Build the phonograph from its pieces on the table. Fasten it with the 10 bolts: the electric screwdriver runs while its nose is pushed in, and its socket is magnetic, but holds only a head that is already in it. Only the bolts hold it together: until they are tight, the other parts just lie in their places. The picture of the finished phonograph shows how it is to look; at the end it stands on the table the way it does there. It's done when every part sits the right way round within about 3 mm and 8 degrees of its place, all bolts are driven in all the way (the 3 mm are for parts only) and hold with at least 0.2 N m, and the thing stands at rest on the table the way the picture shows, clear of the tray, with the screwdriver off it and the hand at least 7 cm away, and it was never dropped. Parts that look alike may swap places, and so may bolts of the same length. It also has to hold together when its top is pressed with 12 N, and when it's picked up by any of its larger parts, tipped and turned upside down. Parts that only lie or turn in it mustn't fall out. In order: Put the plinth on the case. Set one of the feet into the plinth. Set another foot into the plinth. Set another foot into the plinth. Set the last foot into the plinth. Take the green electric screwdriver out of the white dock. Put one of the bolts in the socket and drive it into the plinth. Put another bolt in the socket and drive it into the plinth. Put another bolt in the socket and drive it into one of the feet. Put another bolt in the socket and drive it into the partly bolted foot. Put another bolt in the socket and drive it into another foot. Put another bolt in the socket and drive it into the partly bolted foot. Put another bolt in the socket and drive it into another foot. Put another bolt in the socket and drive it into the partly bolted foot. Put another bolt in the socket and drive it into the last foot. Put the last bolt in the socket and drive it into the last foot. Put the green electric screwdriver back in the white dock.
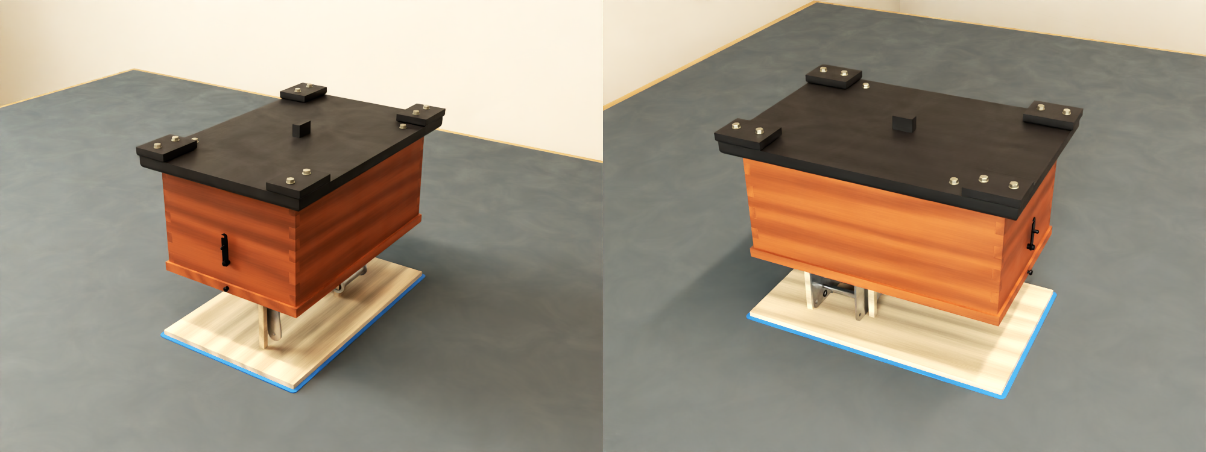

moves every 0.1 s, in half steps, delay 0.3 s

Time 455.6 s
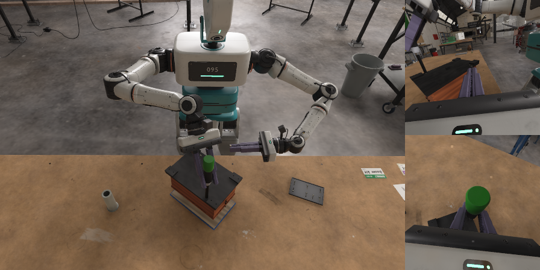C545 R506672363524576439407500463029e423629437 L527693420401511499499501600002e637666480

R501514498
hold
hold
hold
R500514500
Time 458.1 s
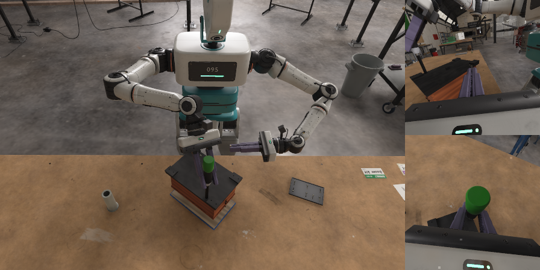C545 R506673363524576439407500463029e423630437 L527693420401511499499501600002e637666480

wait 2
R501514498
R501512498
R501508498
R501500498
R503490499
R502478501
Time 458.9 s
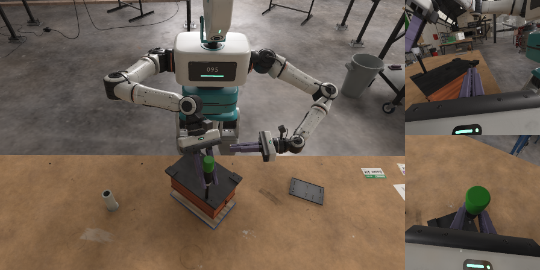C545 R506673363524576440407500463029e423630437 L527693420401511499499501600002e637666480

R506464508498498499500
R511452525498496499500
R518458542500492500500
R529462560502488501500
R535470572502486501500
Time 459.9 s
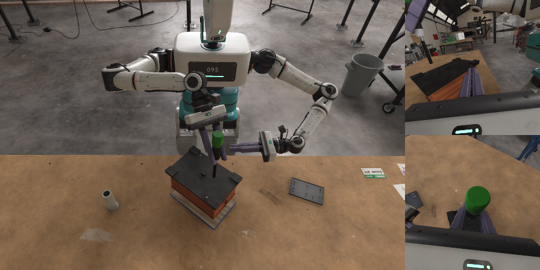C545 R514659380531576443412500453029e422622439 L528693420401511499499500600002e637666480

R546494586500484500500
R543494581500484500500
R538496571501486498500
R528500555501488498500
R516504537
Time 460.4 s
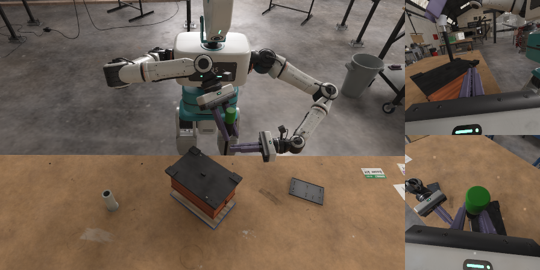C545 R526657405539576448420500439029e426618439 L527693420401511499499500600002e637666480

R507504517500496500500
R503504505
hold
R498500499502500501500
hold
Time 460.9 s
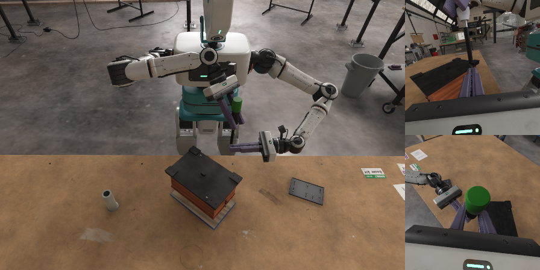C545 R532657417544576452426500433029e429616439 L527693420401511499499500600002e637666480

hold
R500498500
hold
hold
hold
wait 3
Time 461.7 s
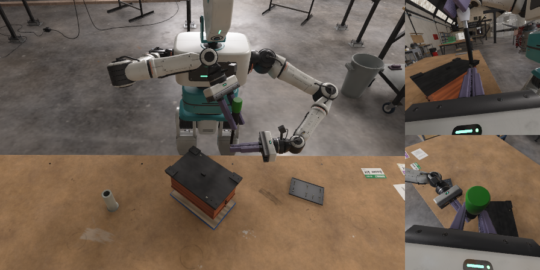C545 R532658417544576453426501432029e429617439 L527693420401511499499500600002e637666480

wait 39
R500502500
R500508500
R498512499
R498512499
R498510499
R500510500
R499512502
R499514502
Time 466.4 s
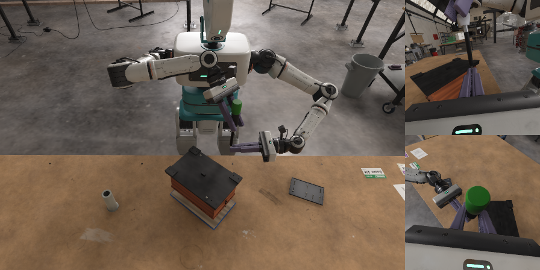C545 R532660417544576453426501432029e429618438 L527693420401511499499500600002e637666480

R500514500
R500514500e500500500
hold
R499510502
hold
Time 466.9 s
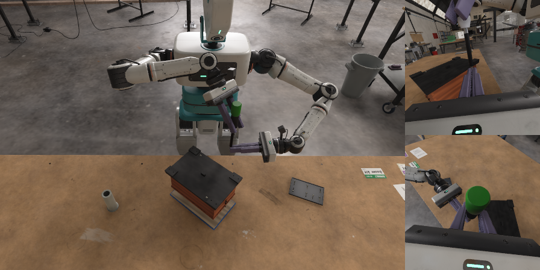C545 R532662417544576452426500432029e429619438 L528694420401512499499500600001e637666480

hold
R500508500
hold
hold
L500498500499500502514
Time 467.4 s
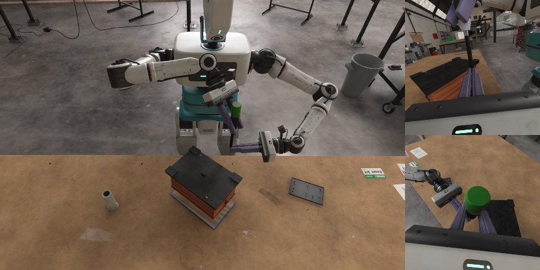C545 R532663417544576453426501432029e428619438 L527694420401512499499500600002e637666480

R500502500 L500498500499500502513
R500498500 L500496500
R500498500
hold
hold
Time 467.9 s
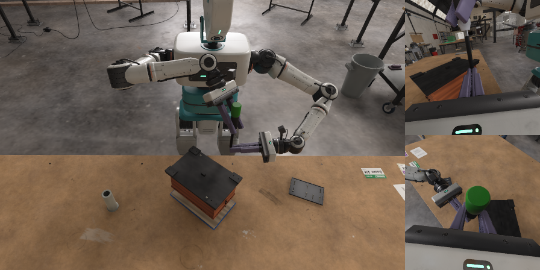C545 R532663417544576453426501432029e428619438 L527694420401511499499501600001e637666480

hold
hold
hold
hold
hold
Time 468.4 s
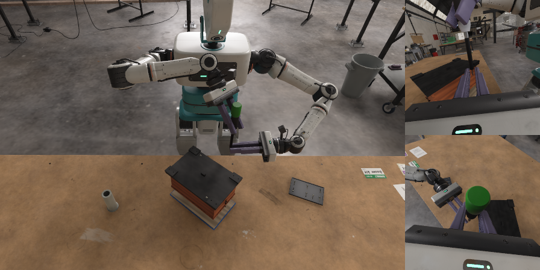C545 R532663417544576453426501432029e429618438 L527693420401511499499501600015e637666480

hold
hold
hold
hold
R499498502
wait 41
L504502501
L508502501
R496494501 L519504500
R489488503500502500500 L530506499503500499500
R474486502500506500500 L538508500509498497500
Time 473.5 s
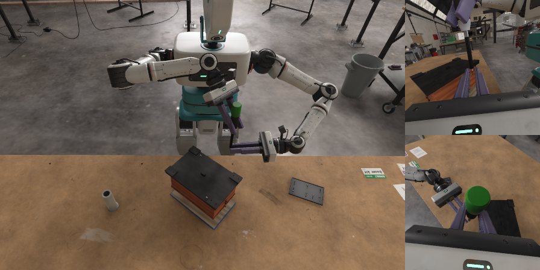C545 R532662417544576453426501432029e429618438 L528693420401511499499501600015e637666480

R457486503500510500500 L542510501521496494500
R433488506500514500500 L543516497535492488500
R415492508500516500500 L542518493547490484500
R405496507500520500500 L540518492555488480500
R401500508500520500500 L540522492557486479500
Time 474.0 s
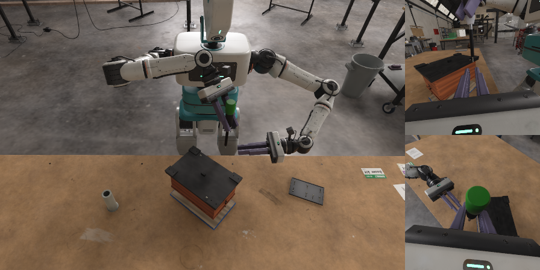C545 R525660417541576450423501437029e425617440 L537696420401514498496489599015e640664483

R405500507499520502500 L540524492559484479500
R416502506501518503500e442504542 L543524491559480479500
R436506502501514503500 L543524491559478479500e504476499
R458512501500510500500 L540524492560476477500
R477512501 L540524492558472477500
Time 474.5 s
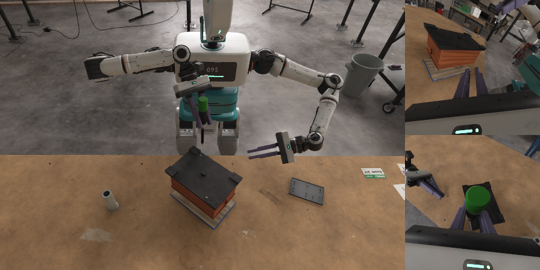C545 R500659419532576443413501451029e406619449 L549702418406533497478443579015e642658485

R491510501 L542526493555470478500
R499506502 L544524493553468479500
L545522491551466479500
L544520489551464479500
L544522489551462479500
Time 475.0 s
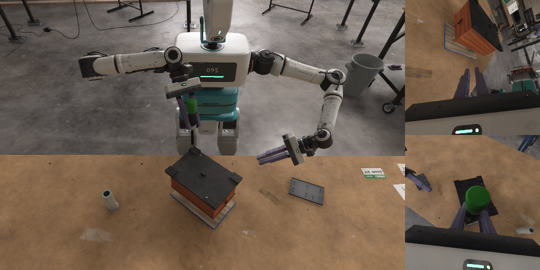C545 R492662419529576442410501456029e398621455 L560709416415552498450419531015e643653486

L541522490547460477500
L543522491545458477500
L545522491545454479500
L545522491545452479500
L545520491543452478500
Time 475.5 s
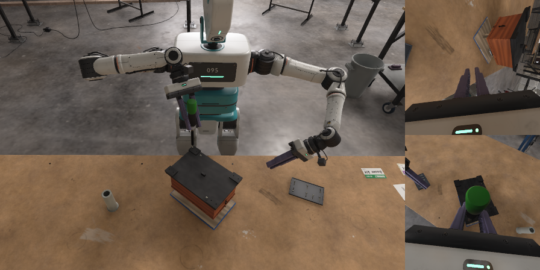C545 R492663419529576442410501456029e398622455 L573715414428569499434430473015e643650485

L545520489538450479496e497484491
L545522491536450478500
R499498502 L545520491533448477500
L547522492530446478506
L547520492528444480500
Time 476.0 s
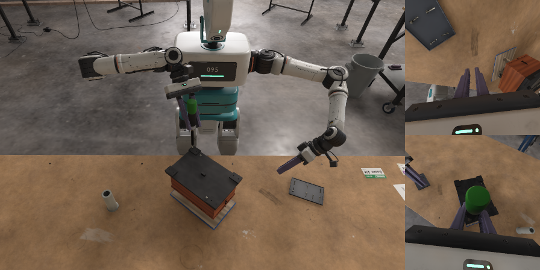C545 R492662419529576441410501456029e398621455 L585721412443582499448463423015e642647483

L546520494528444480500
L545520491526442479500
L545520491522440478500
L546520494520440477500
L546520494518440478500
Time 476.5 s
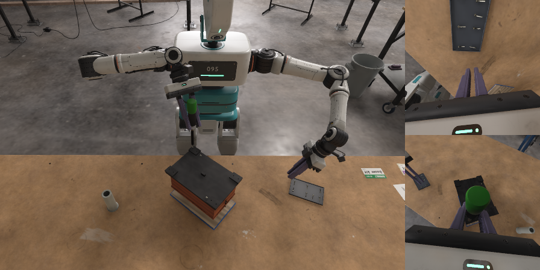C545 R492662420529576441410501456029e398621455 L598726410461592499491495401011e642645482

L547520492516438478500
L545518491513438479500e494490486
L545518491509438478500
L544520493507442479500
L539522496506448483500
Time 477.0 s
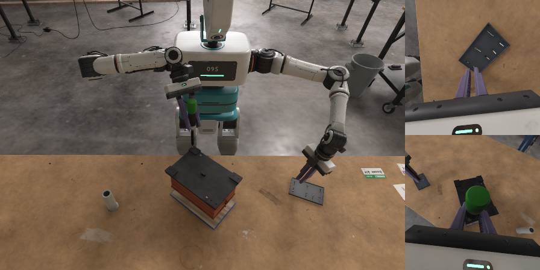C545 R492662420529576441410501456029e398621455 L610732408481598499547508412011e640645479

L530526497504460487500
L520530498503472490500
L509526499502484494500
L504518499
L500510500
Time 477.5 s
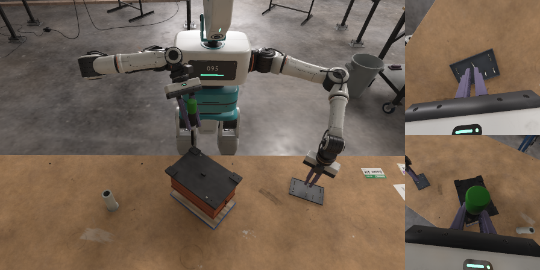C545 R492662420529576442410501456029e398620454 L620738406497600500582503443011e639644475

hold
hold
L500500500
hold
hold
hold
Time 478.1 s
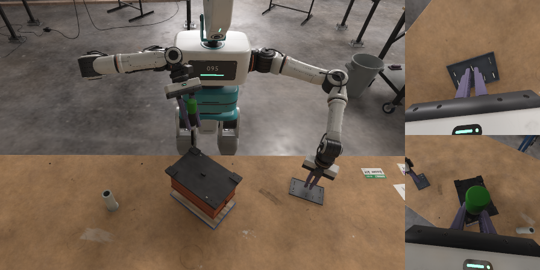C545 R492662420529576442410501456029e398620454 L621742406499600500585501447011e638645473

hold
hold
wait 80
Le501512504
Le503526509
Le503530509
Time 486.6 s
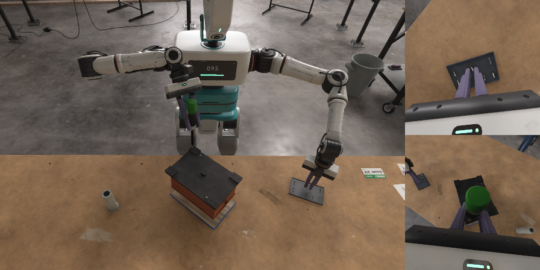C545 R492662420529576442410501456029e398620454 L621742406499600500585501447011e638645473

L500500500e503530509
Le501528509
L500500500e499530508
Le498530508
Le498532508
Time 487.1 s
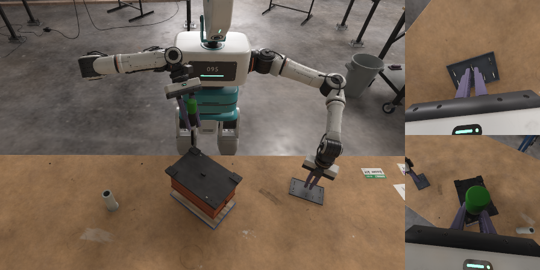C545 R492663420529576442410501456029e398621455 L620742406499600500585501447011e638651475

Le498530508
Le496532507
Le494532506
Le492534506
Le489534507
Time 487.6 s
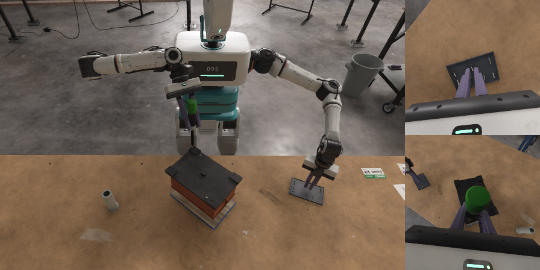C545 R492662420529576442410501456029e398621455 L621742406499600500585501447011e638660478

Le487536506
Le488538505
Le486540504
Le482542503
Le479542501
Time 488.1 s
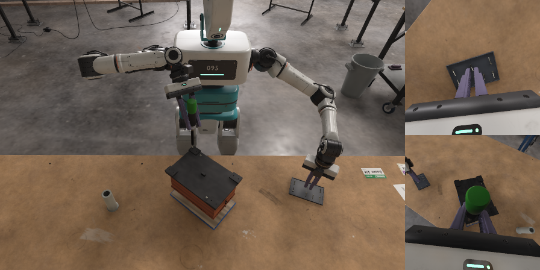C545 R492662420529576442410501456029e398620454 L620742406498600500585501447011e635669479

Le477542501
R500502500 L500502500501490498500
R500504500 L501504498501480498500
R499506502 L503504499498468499500e492512499
R499508502 L501506498498462499500e485522501
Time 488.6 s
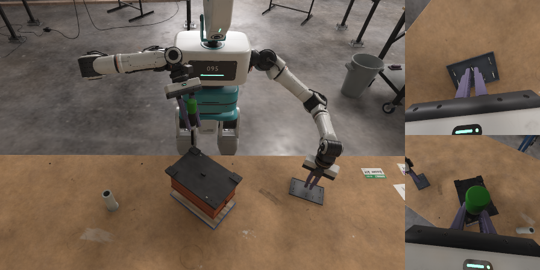C545 R492662419529576441410501456029e398620454 L620742406498600500585502448011e631680480

R499508502 L501508496498458499500e458552495
R499506502 L502510494500456500500e421582485
R499506502 L504514501502456501500e403584481
R499506502 L503516505503468499500e429554485
R500504500 L503514505501484498489
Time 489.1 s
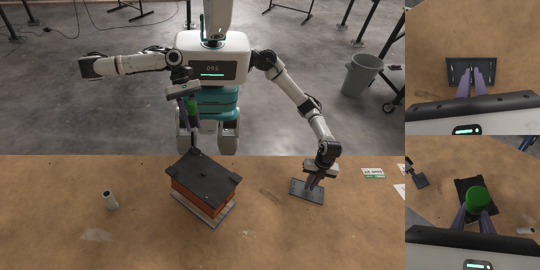C545 R492665420529576442410500456029e398621454 L621743405499600499598501479011e625687480

R500504500 L502508501
L500504500501500498500
R499502502
L498504499
hold
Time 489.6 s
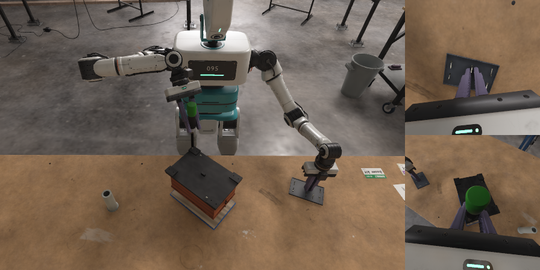C545 R492666420529576442410501456029e398622454 L622746406499600499600501499003e611699477

hold
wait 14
L498500499
R500502500 L497494501e494502498
R500504500 L496482501499504502500
R500508500 L491470501499510504500
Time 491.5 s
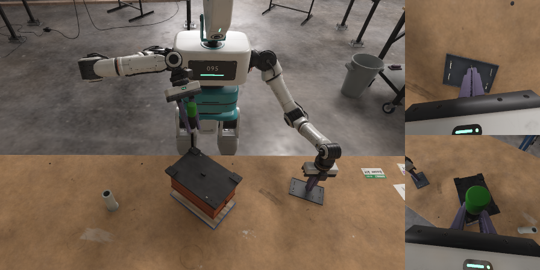C545 R492667420529576441410501456029e397622454 L622746406500600500600500498002e611699477

R500508500 L485468501498522506500e524484504
R500510500 L476470503497536510500e533480509
R501508503 L467474504495548515500e534476511
R499510502 L460478506496556520500e530478510
R500512500 L458482507493562521500e538472512
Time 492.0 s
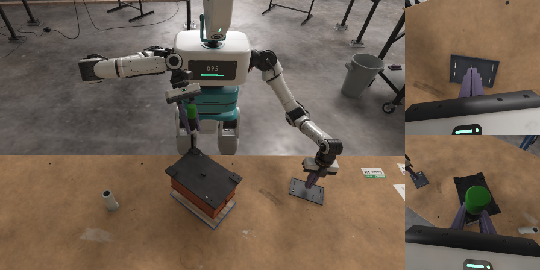C545 R492668420529576442410501456029e397623454 L619740406496600499599503486002e613698477

L455484509489564520500e545464517
L455482509488562519500e546458519
L455482509485562520500e541460515
L456480507482562522500
R500508500 L456480507481560521500
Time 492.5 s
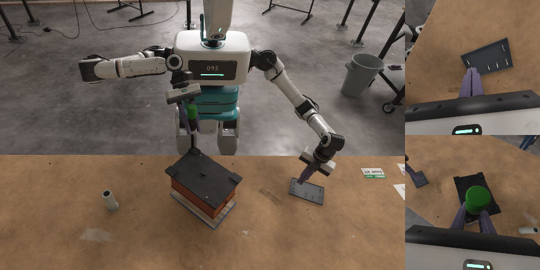C545 R492669420529576441410500456029e398624453 L608734408479598498575515435002e623690480

L456482507479560520500
L456482507477558520500
L456480507475558519500
R500508500 L456478507473558519500
L456480507469556519500
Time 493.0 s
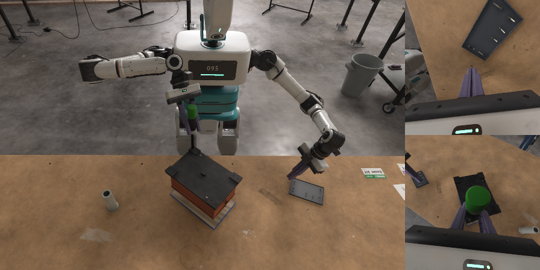C545 R492669420529576441410500456029e398624453 L596729410460592499524509403002e629685483

R500510500 L455480509466554521500
L457480509466552521500
L458478507464552520500
L458480507462552519500e488518505
L458480507460550519500
